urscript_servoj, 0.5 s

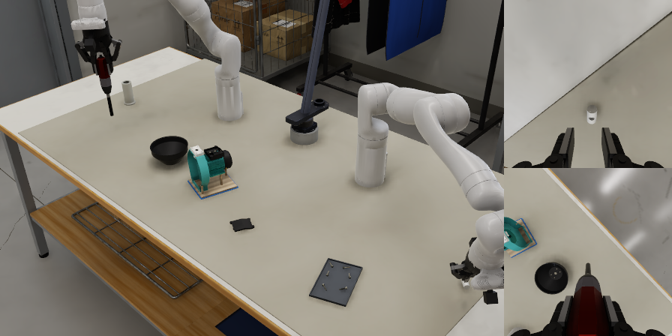R joints 1 36 -18 39 11 106 32, 599 -261 403, -1 0 -100, 71 -71 0, 30. L joints -55 69 4 38 8 101 11, 317 820 76, -42 -28 -86, 69 -72 -10, 28. Camera 1416 1238 1095, -57 -61 -54, -71 70 -4
servoj([0.0143, 0.6312, -0.3153, 0.6885, 0.1938, 1.8450, 0.5666]) # right
rq_move(165) # right
servoj([-0.9647, 1.2038, 0.0667, 0.6681, 0.1427, 1.7567, 0.2004]) # left
rq_move(170) # left

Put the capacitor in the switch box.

servoj([0.0144, 0.6322, -0.3163, 0.6851, 0.1935, 1.8487, 0.5678]) # right
rq_move(198) # right
servoj([-0.9650, 1.1958, 0.0661, 0.7094, 0.1426, 1.7241, 0.1957]) # left
